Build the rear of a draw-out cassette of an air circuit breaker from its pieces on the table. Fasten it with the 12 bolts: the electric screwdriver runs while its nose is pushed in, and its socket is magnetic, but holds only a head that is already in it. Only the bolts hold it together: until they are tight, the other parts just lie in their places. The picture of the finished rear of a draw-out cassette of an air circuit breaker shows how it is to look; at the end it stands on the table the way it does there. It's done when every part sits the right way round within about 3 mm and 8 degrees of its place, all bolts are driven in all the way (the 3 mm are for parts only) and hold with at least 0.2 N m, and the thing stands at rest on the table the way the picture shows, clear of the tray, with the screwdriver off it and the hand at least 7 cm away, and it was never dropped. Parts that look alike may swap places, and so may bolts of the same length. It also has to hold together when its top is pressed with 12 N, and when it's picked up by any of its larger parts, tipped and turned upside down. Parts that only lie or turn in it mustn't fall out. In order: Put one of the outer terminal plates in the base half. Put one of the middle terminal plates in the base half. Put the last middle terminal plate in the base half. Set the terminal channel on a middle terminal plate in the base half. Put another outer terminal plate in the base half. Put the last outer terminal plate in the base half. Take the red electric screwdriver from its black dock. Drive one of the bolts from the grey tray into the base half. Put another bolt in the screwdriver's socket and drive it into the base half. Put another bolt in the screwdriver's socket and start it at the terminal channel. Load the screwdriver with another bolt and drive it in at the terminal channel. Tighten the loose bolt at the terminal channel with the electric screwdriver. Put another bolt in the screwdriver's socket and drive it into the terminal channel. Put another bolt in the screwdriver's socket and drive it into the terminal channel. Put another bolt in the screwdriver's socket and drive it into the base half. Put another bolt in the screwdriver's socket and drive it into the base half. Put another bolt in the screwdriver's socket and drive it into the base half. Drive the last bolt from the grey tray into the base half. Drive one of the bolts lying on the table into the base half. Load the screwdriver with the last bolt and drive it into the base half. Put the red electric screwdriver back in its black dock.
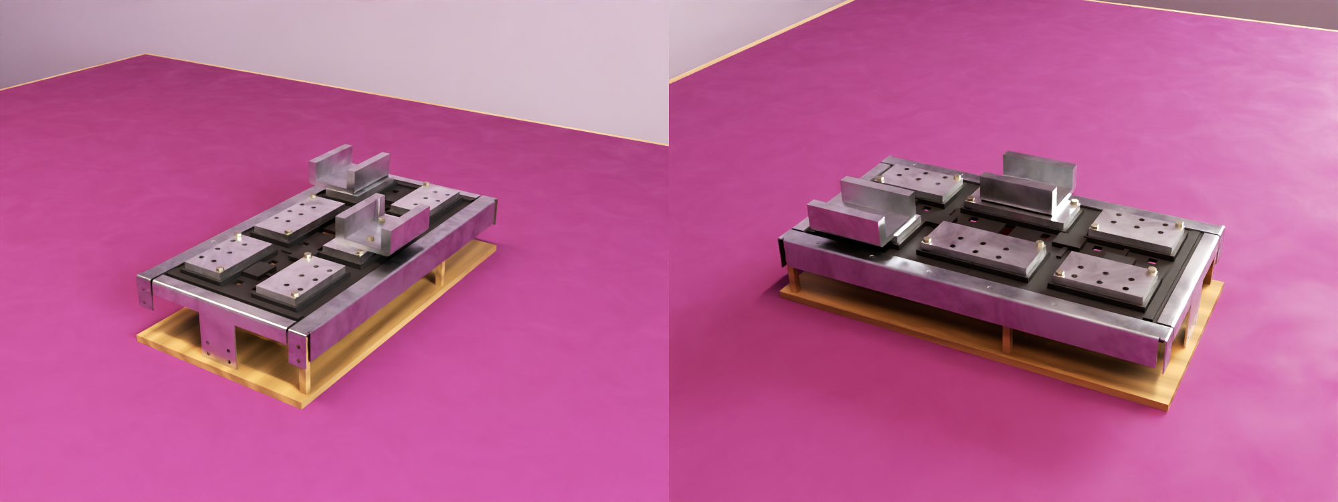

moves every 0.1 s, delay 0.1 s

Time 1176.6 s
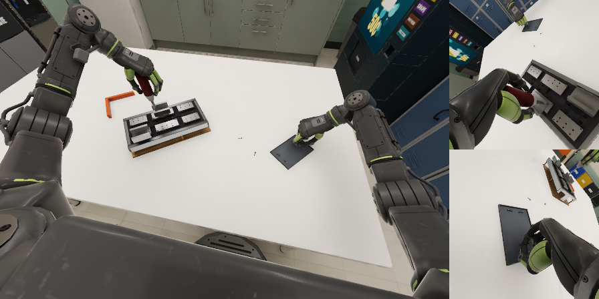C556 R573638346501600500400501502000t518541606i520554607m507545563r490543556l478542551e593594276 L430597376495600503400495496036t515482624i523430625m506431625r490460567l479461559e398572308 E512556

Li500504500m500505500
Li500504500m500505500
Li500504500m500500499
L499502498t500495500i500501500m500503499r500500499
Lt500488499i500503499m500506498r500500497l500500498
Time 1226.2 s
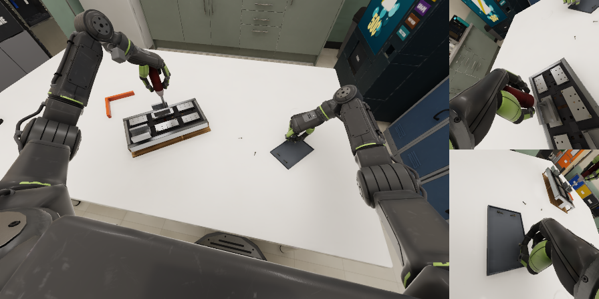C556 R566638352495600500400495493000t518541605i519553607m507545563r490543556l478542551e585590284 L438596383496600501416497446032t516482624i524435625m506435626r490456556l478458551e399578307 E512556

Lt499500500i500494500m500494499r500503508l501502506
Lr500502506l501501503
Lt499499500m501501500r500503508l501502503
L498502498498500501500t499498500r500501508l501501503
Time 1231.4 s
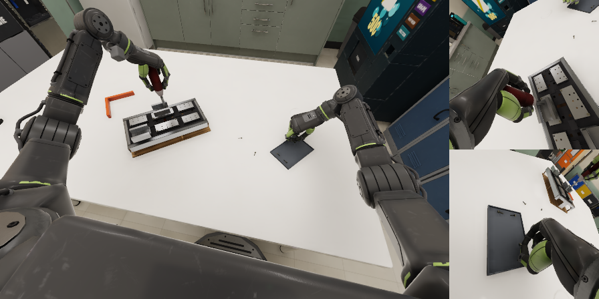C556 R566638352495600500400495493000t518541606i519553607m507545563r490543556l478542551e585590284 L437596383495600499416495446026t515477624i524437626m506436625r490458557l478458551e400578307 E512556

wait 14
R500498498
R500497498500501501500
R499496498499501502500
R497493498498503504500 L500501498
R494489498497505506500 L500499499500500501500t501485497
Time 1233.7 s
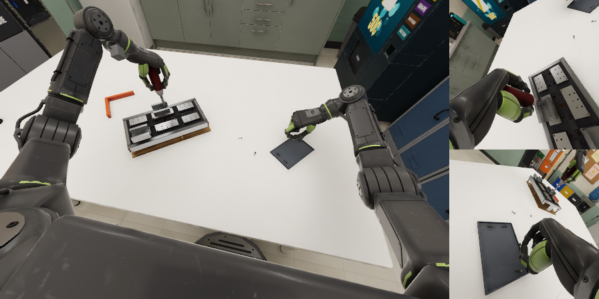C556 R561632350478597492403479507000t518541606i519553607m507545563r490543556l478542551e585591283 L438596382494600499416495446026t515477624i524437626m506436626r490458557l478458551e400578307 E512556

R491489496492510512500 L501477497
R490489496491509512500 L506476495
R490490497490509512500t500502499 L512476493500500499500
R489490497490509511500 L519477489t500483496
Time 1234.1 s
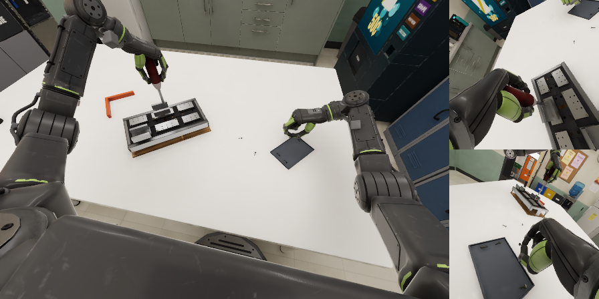C556 R557628349462591485409465523000t518541606i519553607m507545563r490543556l478542551e585594282 L438588382495600500416495446026t515478624i524438625m506436625r490458557l478458551e400574309 E512556

R489490496490509511500 L525477485500501498500
R488490495489508511500 L529479483500502497500
R488491495488508511500 L531481483500501496500
R487491496488508511500 L532483483500501496500r500499499
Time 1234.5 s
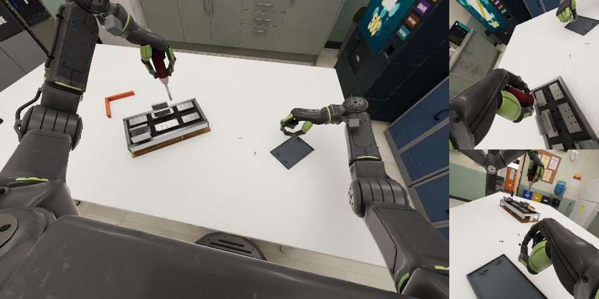C556 R550623347443579477421455542000t518541606i519553607m507545563r490543556l478542551e583598279 L450579376499600500415499448026t515478624i524438625m506436625r490458557l478458551e402573311 E512556

R487491495488508510500 L533484482500501497500
R487491495488507510500 L533485481500501497500
R487491495487506510500 L533485480500501497500
R487491495487506510500 L533486481500501497500
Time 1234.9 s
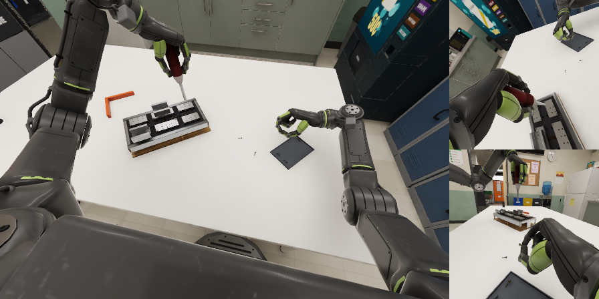C556 R544619346429564471434454559000t518541606i519553607m507545563r490543556l478542551e580604276 L464573368503600500414503449026t515478624i524438625m506436625r490457557l478458551e406574313 E512556

R487491494487506510500 L533486482500501497500
R486492495486506510500e498510489 L533487481499501497500
R486492495486505510500 L533487480499501497500
R488493495486504509500 L533488480500501497500
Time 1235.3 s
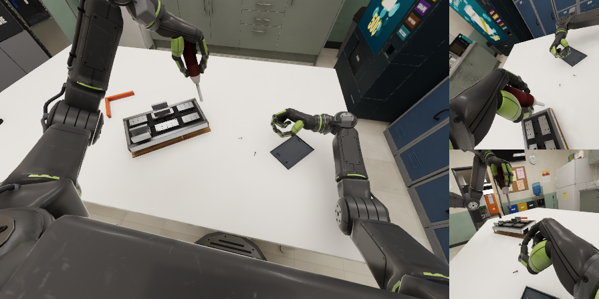C556 R538615344418546466446459574000t518541606i519553607m507545563r490543556l478542551e578609272 L478568361508600499414506450026t515478624i524438625m506436625r490457557l478458551e412574316 E512556

R487493495486504509500 L533488481501502496500
R487493496486504510500e496508491 L533489481500502496500
R487494496485503510500e500506492 L533489481500501497500
R488494496485502509500e502505492 L533488482500501497500i498509497
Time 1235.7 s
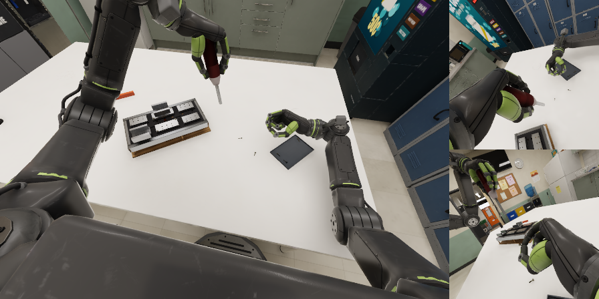C556 R532611343411526463456468584000t518541606i519553607m507545563r490543556l478542551e575613268 L492564353513599499413510452026t515478624i524438625m506436625r490457557l478458551e420574319 E512556

R488495496485501509500e503504492 L533488482500501496500
R489494495485501509500 L533488481500501496500
R489494495485501509500 L531489482501501496500
R488494496485500509500 L528490484501501496500
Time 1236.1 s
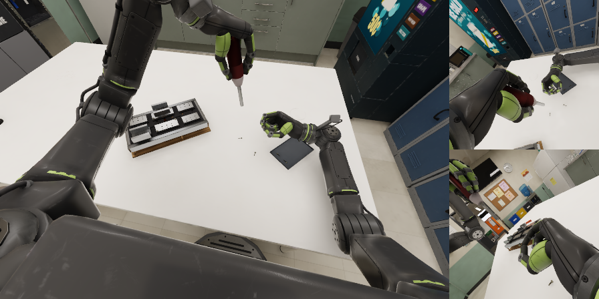C556 R527609341408507461461481590000t518541606i519553607m507545563r490543556l478542551e576615264 L505560346517599499413514453026t515478624i523438625m506436625r490457557l478458551e429573322 E512556

R488494497486500509500e497504495 L522491487500501497500
R488494497488500507500e503502495 L514493491
R491495497490499506500 L507496496
R494497497493499504500 L503497498
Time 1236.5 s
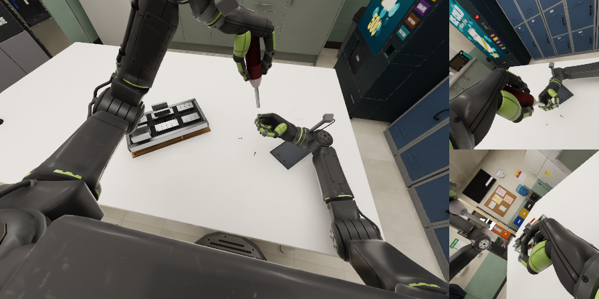C556 R521606340409486462462497592000t518541606i519553607m507545563r490543556l478542551e575617261 L515557341521598499413518454026t515478624i523438625m506436625r490457557l478458551e435572323 E512556

R496497498497500502500
hold
R499498499500500500500
hold
hold
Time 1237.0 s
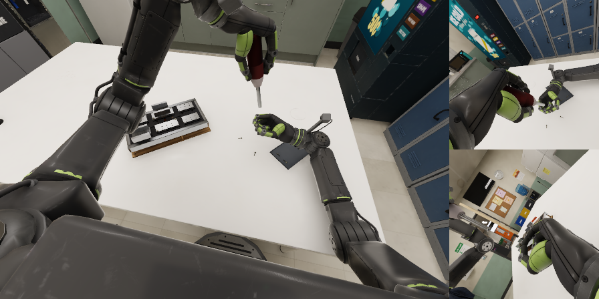C556 R520605340409481462462500592000t518541606i519553607m507545563r490543556l478542551e574618260 L516557341521598499413518454026t515478624i523438625m506436625r490457557l478458551e436571323 E512556

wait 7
Ri501496497
hold
hold
Ri500496498r500500501
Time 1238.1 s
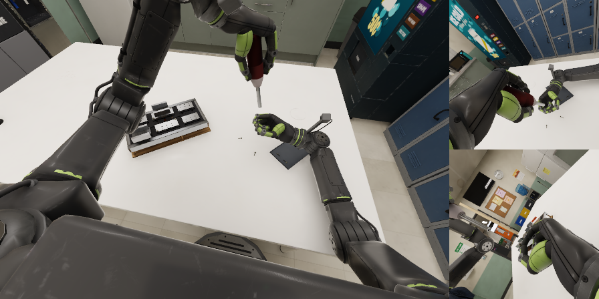C556 R520605340409481462462500592000t518541606i520553607m507545563r490543556l478542551e574618260 L516557341521598499413518454026t515478624i523438625m506436625r490457557l478458551e436571323 E512556

Rm500500502r500499501l500500501
Rr500499502
Rm500499502l500499502
hold
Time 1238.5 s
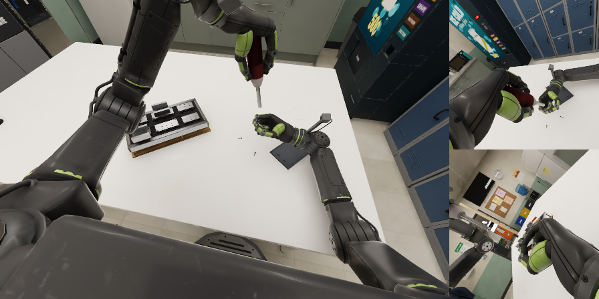C556 R520605340409481462462500592000t518541606i519553608m507545565r490542558l478541552e574618260 L516557341521598499413518454026t515478624i523438625m506436625r490457557l478458551e436571323 E512556

Rm500500501
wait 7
L500499499
L500500499500499501500
L501501499500498502500
L504504499500495504500
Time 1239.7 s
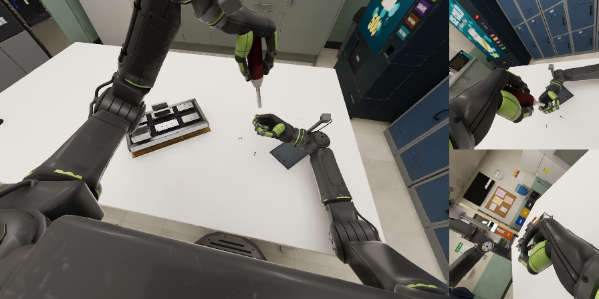C556 R520605340409481462462500592000t518541606i519553608m507544566r490542558l478541553e574618260 L516557341520598499413518454026t515478624i523438625m506436625r490457557l478458551e436571323 E512556

L507509500499492506500
L510515500499488509500
L512520501499486511500
L511521501500486511500e513493502
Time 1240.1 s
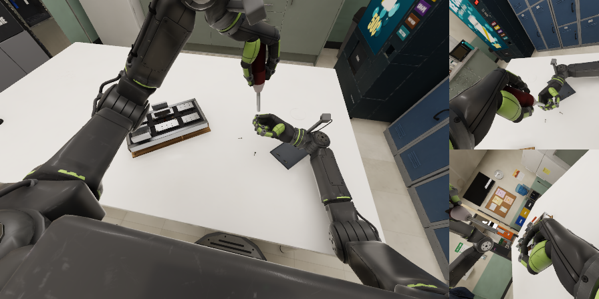C556 R520605340409481462462500592000t518541606i519553608m507544566r490542558l478541553e574618260 L518562341512599499418509444026t515478624i523438625m506436625r490457557l478458551e439570324 E512556

L509519500500489509500e507490502
L506513500500492506500
L503508500500495503500e502496501
L501504499
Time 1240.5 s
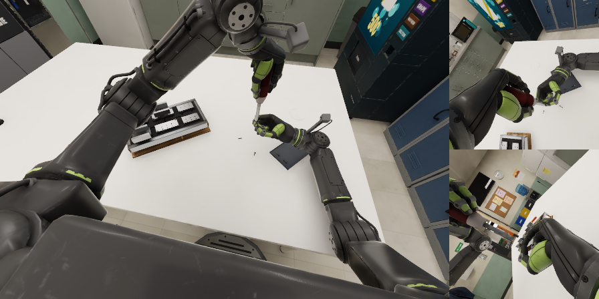C556 R520605340409481462462500592000t518541606i519553608m507544566r490542558l478541553e574618260 L522571342498600500428499430026t515478624i523438625m506436625r490457557l478458551e443567325 E512556

L500500499
hold
hold
hold
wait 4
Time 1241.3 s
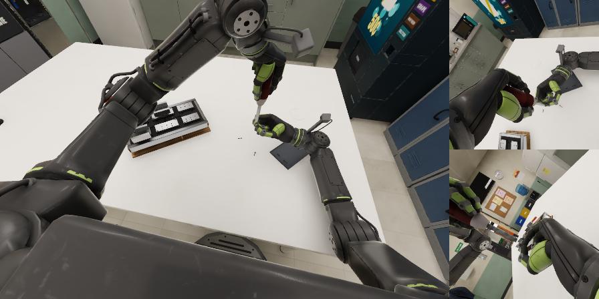C556 R520605340409481462462500592000t518541606i519553608m507544566r490542558l478541553e574618260 L522572342498600500429498429026t515478624i523438625m506436625r490457557l478458551e443567325 E512556

Ri501496497
hold
Lt501483496
Rt501502500
hold
